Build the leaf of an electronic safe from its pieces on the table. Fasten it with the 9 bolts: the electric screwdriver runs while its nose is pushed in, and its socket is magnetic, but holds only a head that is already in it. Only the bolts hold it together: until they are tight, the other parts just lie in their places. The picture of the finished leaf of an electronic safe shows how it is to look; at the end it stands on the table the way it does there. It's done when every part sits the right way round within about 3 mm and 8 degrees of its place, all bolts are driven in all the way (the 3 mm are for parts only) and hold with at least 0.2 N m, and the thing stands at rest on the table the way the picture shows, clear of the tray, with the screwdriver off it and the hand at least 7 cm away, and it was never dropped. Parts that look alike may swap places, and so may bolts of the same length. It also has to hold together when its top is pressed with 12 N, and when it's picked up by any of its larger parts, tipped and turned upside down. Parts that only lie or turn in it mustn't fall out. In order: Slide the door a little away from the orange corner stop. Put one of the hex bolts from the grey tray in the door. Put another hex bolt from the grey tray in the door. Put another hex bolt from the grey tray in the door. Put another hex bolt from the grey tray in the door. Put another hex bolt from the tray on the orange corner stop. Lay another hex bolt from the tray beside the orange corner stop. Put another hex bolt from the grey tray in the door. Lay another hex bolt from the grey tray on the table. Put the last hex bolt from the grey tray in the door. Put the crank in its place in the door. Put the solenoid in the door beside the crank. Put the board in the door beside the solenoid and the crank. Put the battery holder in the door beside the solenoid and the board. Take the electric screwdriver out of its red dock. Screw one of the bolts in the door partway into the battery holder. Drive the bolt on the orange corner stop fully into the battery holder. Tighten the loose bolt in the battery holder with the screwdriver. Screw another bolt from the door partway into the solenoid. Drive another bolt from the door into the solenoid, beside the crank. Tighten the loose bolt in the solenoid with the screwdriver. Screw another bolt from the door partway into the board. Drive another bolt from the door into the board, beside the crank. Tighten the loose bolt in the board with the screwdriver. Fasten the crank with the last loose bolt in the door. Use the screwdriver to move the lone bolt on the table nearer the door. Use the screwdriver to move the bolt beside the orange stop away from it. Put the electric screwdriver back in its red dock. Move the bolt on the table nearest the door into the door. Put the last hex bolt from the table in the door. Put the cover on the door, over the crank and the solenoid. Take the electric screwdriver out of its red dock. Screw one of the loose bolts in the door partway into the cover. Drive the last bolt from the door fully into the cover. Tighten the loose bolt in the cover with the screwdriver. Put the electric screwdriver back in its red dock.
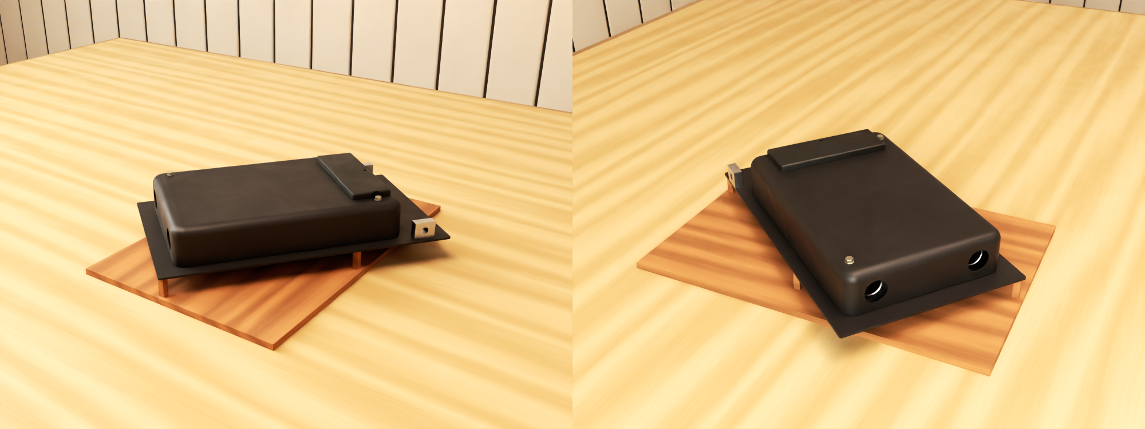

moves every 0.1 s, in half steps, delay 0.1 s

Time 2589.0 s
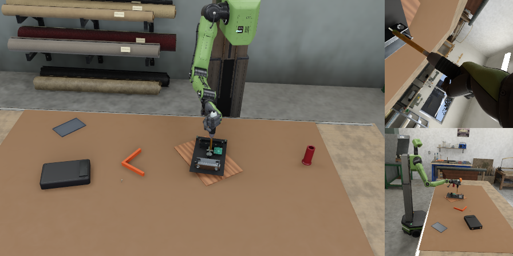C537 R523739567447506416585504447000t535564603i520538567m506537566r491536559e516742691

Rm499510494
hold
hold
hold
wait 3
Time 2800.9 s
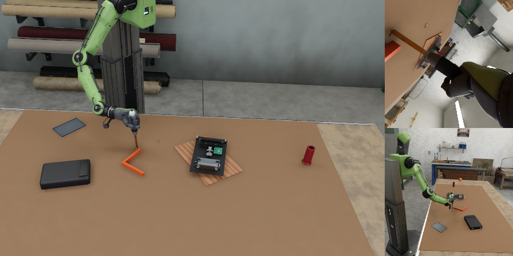C537 R444757588549496413587500549000t535564603i520538567m506537566r490535560e367714668

R501500512502498500500
R501500512502498500500
R499498510502498500500
R499498510500498500500
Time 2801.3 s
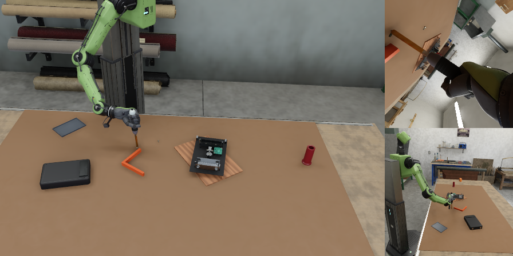C537 R444757590551497414586500551000t535564603i520538567m506537566r490535560e366714669

R501498510500498500500
R501498510
R501500510502498500500
R501498512
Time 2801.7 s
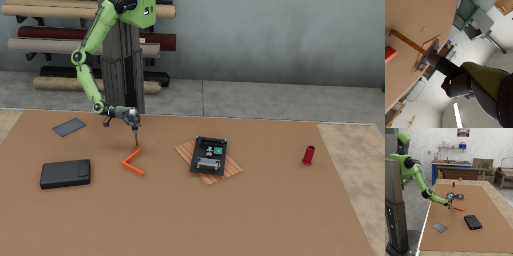C537 R444757592552496415585500552000t535564603i520538567m506537566r490535560e366714669

R501500512502498502500
R499500510500498502500
R499498508500498500500
R501498510
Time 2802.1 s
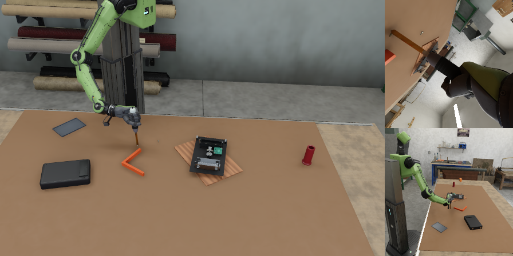C537 R444757594553497415585500553000t535564603i520538567m506537566r490535560e364713670

R501498510502498500500
R501500510r500508494
R501500510500498500500
R501500512
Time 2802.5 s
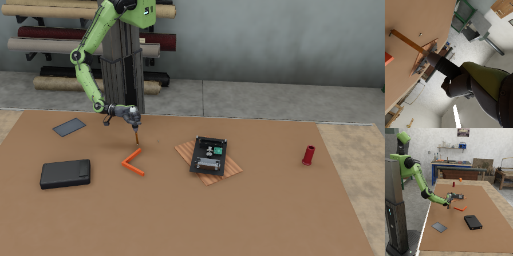C537 R445757596554496416584500554000t535564603i520538567m506537566r490535560e363713671

R501500512
R501500510502498502500
R501500510
R501498510502498500500
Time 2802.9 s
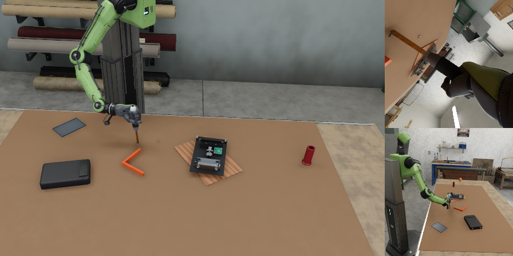C537 R445757598555496417583501555000t535564602i520538567m506537566r491535560e362713671

R501496508
R502494504502498500500
R502488502500496500500
R502484502500496500500
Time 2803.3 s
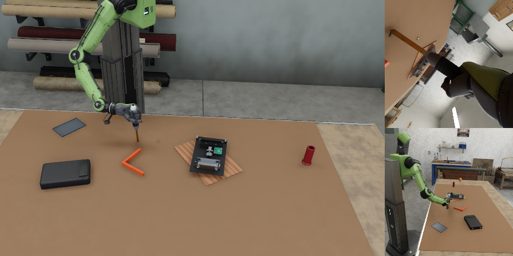C537 R445757600556497418583500556000t535564602i520538567m506537566r491535560e362713672

R502484502500494500500
R502486502
hold
R500496500
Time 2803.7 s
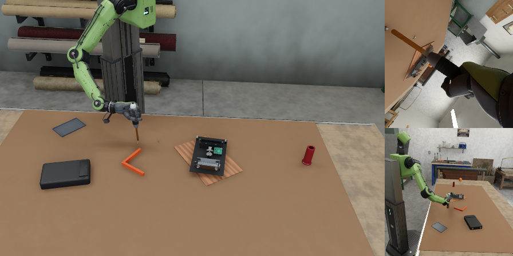C537 R445754600559496420581500559000t535564602i520538567m506537566r491535560e360711670

Rr499507493
Ri501506491
hold
hold
hold
hold
Rr499508494
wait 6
Rr500508494
hold
hold
hold
Rm499511495
hold
hold
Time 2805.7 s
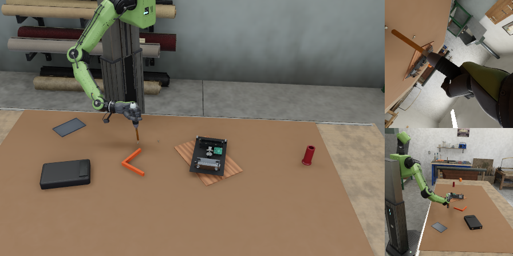C537 R445754600559496420580500559000t535564603i520538567m505537566r491535560e360711670

hold
Ri500507492
hold
hold
Rm500510494
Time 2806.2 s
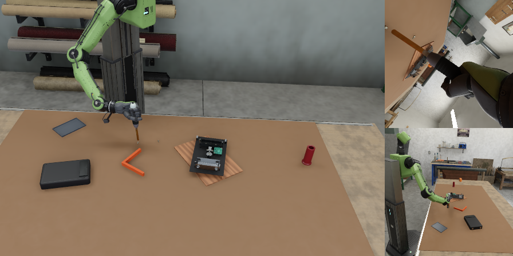C537 R445754600559496420580500559000t535564602i520539567m505538566r491536560e360711670

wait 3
Ri501506491r499507493
Rm501510494
hold
hold
Ri500506491
hold
hold
Rm499510494
hold
hold
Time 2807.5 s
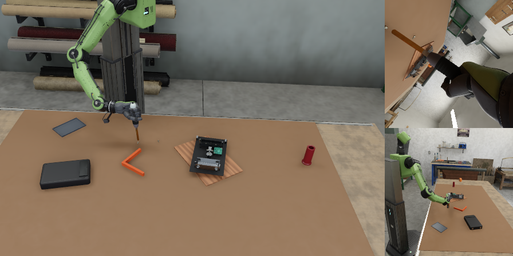C537 R445754600559496420580500559000t535564602i520538567m505537566r490535560e360711670

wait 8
Rm500511494
R502498500500500502500
R508492483500504504500r500508494
R518486461498510504500
R526474436493514505500
R529466420493518505500
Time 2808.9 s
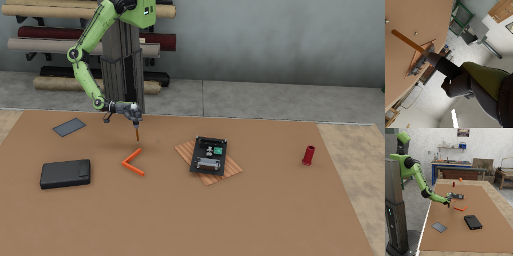C537 R447752595556496417583503556000t535564602i520538567m505537566r491535560e363711667

R528458410493520505500
R528454410493522505500
R526448412493524505500
R524444412493526505500
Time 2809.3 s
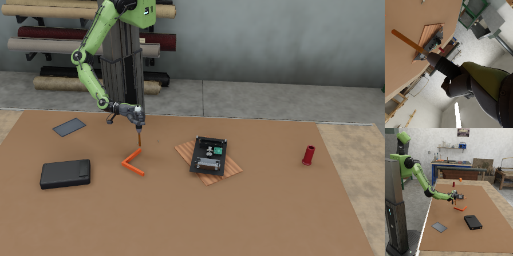C537 R453743576543492410590509543000t535564602i520538567m505537566r491535560e371710660

R522442416495526506500
R519440421496526504500i501506490
R515436425498524502500
R509432426498524502500
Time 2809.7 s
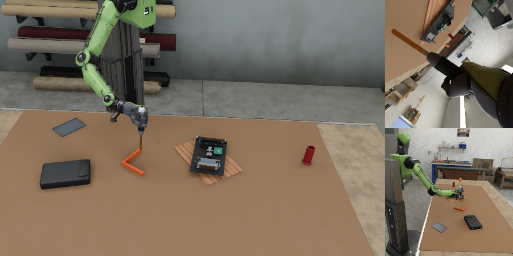C537 R456731558527489404596513526000t535564602i520538566m505537566r491535560e379709653

R501428426500526502500
R493428425500526502500
R486422428502526500500m501511494
R484420432502528498500
